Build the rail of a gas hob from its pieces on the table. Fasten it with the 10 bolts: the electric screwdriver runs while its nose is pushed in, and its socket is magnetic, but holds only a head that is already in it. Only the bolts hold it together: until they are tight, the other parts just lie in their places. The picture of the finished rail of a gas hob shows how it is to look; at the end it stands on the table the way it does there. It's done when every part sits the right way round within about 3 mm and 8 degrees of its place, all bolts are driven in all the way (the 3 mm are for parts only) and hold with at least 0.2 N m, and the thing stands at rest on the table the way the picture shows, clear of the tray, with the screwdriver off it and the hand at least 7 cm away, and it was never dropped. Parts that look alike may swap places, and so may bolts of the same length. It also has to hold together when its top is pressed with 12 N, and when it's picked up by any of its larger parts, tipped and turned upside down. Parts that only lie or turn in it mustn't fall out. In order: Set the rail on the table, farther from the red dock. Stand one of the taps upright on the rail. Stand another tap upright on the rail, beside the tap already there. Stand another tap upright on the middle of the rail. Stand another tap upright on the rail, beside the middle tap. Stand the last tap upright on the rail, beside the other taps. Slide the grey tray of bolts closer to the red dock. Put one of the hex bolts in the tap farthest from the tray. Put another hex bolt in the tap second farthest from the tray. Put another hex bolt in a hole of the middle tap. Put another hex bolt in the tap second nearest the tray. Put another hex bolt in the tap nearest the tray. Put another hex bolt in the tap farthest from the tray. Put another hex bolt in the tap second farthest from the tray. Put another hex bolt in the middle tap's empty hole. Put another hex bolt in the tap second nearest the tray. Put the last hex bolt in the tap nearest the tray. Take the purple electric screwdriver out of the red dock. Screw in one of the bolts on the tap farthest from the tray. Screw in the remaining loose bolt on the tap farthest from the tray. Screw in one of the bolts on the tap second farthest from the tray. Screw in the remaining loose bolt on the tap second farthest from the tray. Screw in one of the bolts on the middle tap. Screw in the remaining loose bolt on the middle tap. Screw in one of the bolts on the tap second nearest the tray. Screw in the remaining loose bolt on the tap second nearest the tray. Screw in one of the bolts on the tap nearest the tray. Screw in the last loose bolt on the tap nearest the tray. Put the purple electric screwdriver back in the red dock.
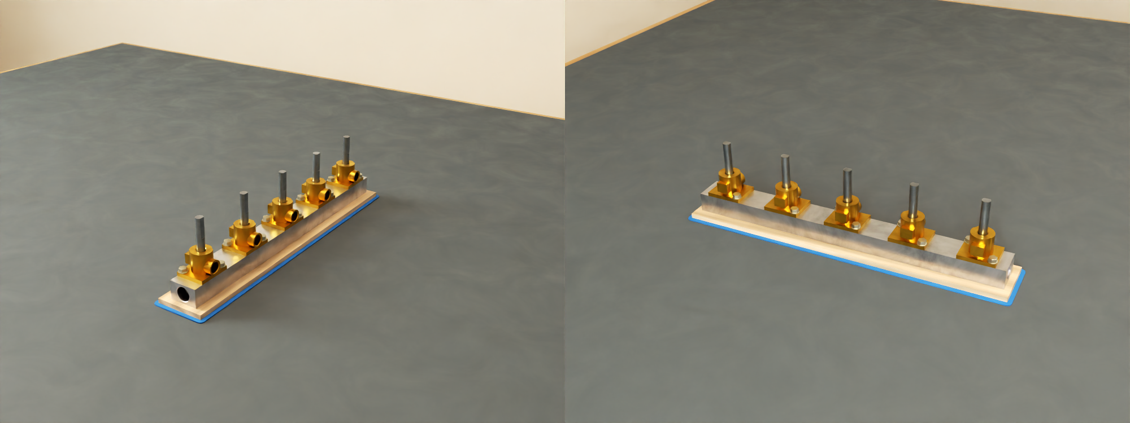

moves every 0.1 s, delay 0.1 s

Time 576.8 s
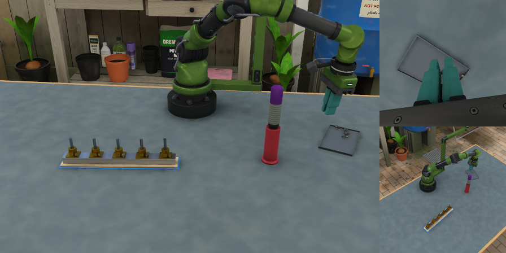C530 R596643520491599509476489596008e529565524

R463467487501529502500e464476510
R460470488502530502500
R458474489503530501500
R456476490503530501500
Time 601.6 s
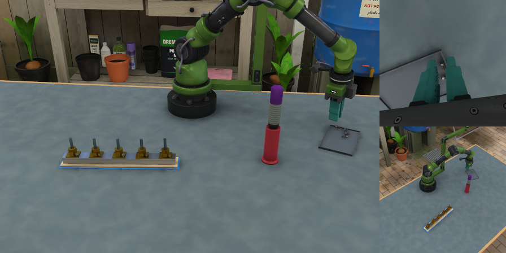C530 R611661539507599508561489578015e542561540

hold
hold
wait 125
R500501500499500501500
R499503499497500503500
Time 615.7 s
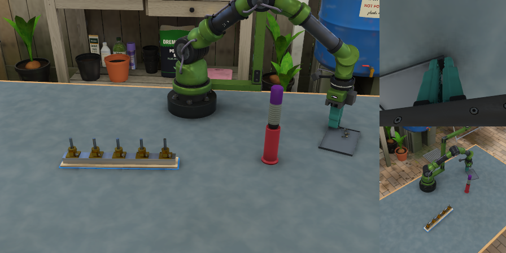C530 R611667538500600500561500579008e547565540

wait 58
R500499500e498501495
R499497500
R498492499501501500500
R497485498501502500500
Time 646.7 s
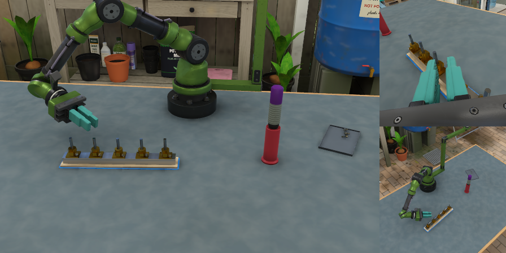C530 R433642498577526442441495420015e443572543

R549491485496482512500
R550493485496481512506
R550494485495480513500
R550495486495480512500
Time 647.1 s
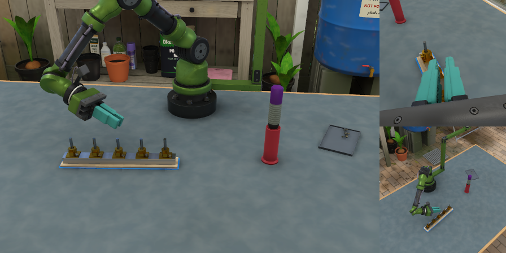C530 R453638492584538460465482408011e456562538

R549496486495479512500
R548497486494479511500
R549498485493479510500
R550498486493479510500
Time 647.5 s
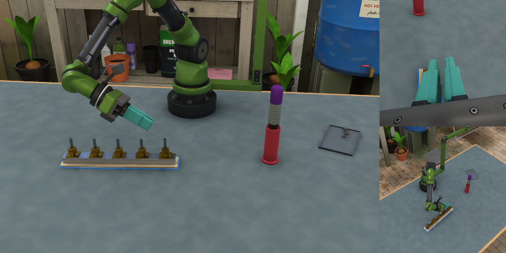C530 R475636486584551483499470405011e470555535

R551498488493478510500
R549498489492478509500
R548499488491478509500
R549499489491478508500
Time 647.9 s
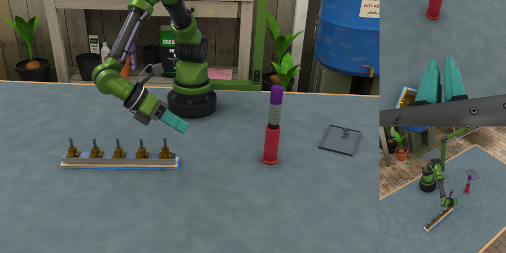C530 R497635481578562504534462414011e481552533

R550498490490478508500
R550499493490478507500
R551501495490477506500
R552502497490477506500
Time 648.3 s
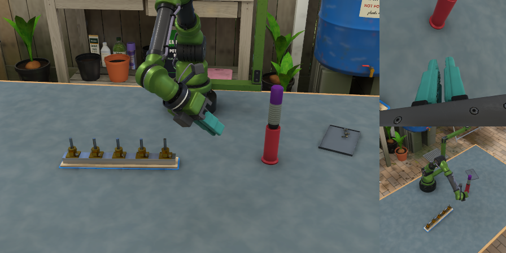C530 R518635477566573518564457436011e491552531

R552501498489477506500
R553502501489477505500
R554505505489477504500
R552505507489477504500
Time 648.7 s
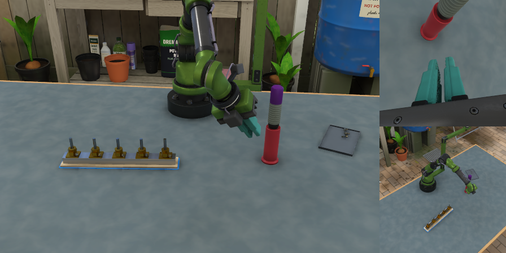C530 R541635476551581527585457470011e501553528

R550504509489476504500
R548505511489476504500
R548506512489476503500
R548508514489475503500
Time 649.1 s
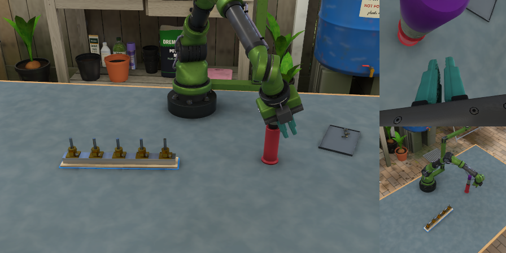C530 R563638480536589529591460509011e512555527

R547509517490475503500
R545509520490475502500
R543509522490475502500
R543510524490475502500
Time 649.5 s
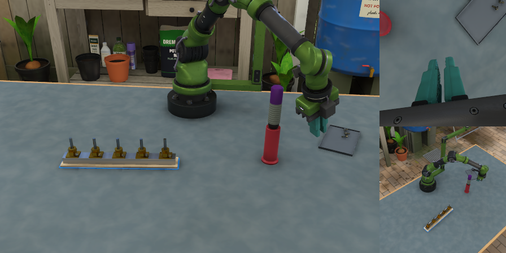C530 R583641487521594526582469548011e524559528

R542512526490475502500
R541513530490475502500
R539514534490475502500
R536516536491475502500
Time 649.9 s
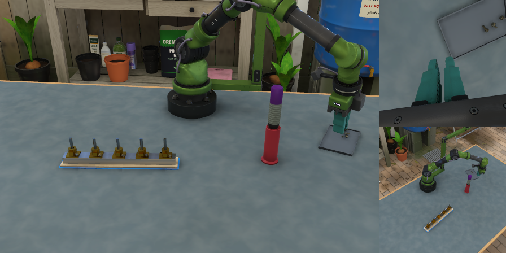C530 R601646499510598517558481579011e537563531

R532519536491474502500
R528521536492477502500e519512508
R524522535493480501500e514514501
R517519530495485501500e510513497
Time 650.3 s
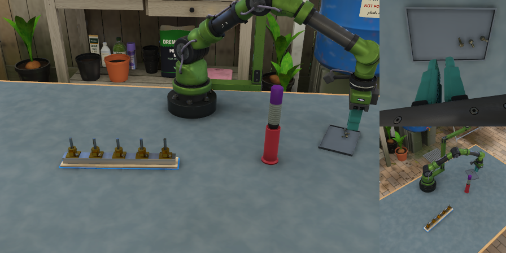C530 R615654514502600506526494596011e547568537

R511515526497490501500e507511497
R506511517498495500500
R503508511e501505497
R501504505
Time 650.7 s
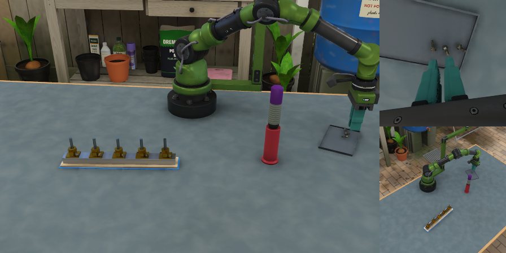C530 R621661525500600500510500600011e551572536

hold
hold
R500500500
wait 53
R500502500
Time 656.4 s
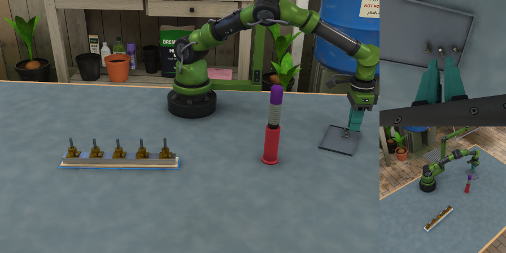C530 R621662526500600500510500600011e551573535

R499505500
R499508500
R499510501
R499510501
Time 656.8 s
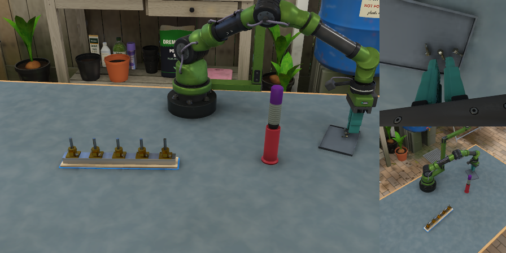C530 R621665526500600500510500600011e551574535

R500508500
R500505500
hold
R500500500
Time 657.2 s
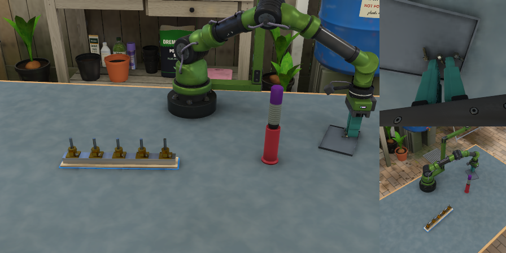C530 R621668527500600500510500600011e552575535

R501500500500500501489
hold
R500500500500500500500
hold
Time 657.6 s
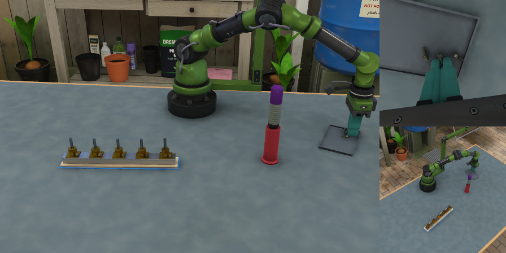C530 R621668527500600500509500600003e552576535

hold
hold
hold
hold
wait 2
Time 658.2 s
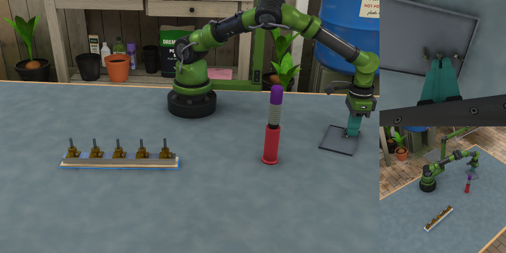C530 R621668527500600500510500600003e552575535

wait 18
R499498500
R498496498500501500500
R497494495500504500500
R495494492500507500500
R492496487500512500500
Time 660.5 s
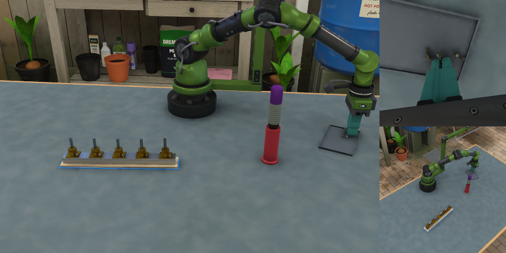C530 R620666526500600500512500599003e551574535

R489498483500516500500
R488500482500517500500
R490502483500515500500
R493504487500511500500
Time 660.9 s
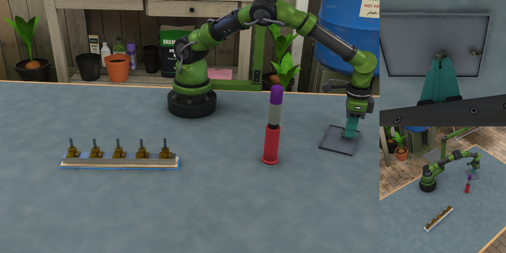C530 R616665519500600500532500595003e548572533

R496506492500506500500
R498506496500503500500
R499505499
hold
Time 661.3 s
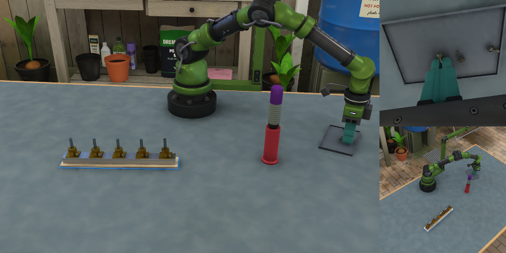C530 R614667515500600500543500590003e547573531

R500501500
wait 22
R500501500500500500514
R500501500500500500512
hold
hold
hold
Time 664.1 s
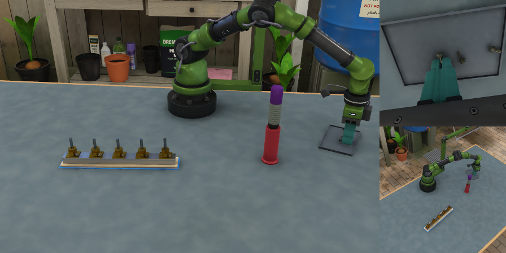C530 R614668515500600500543500590008e548573531

hold
R500500499
R500498499
R499494499
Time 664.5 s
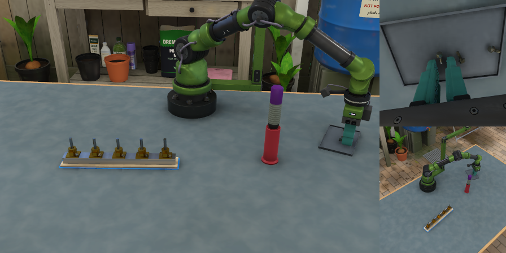C530 R614668515500600500543500590015e548573531

R499486501500498500500
R498480503500496499500
R495479504500493498500
R491484506499491498500
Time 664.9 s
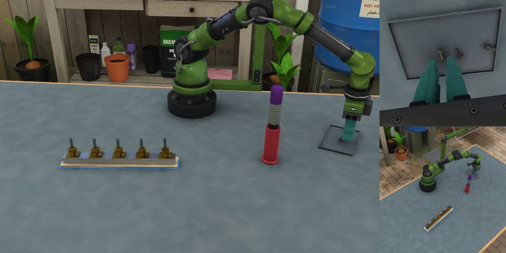C530 R613663516501600500541500591015e546570532

R489493506499490498500
R490501506499490497500
R492509504500492498500
R494514502500494499500
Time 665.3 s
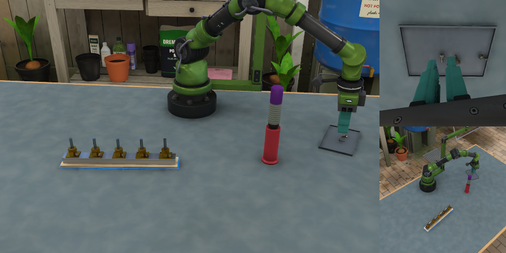C530 R609659518505600499527500596015e540564533

R497510501
hold
hold
hold
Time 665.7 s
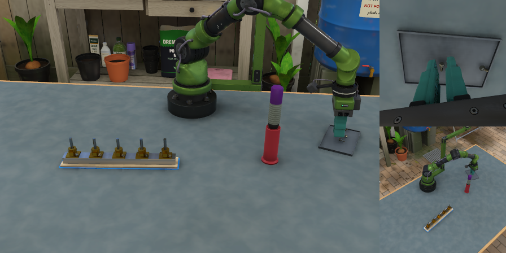C530 R608663519505600499522500598015e539565532

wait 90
R500501500500501500500
R499502500500505500500
R498503500500510500500
R498505500500514500500
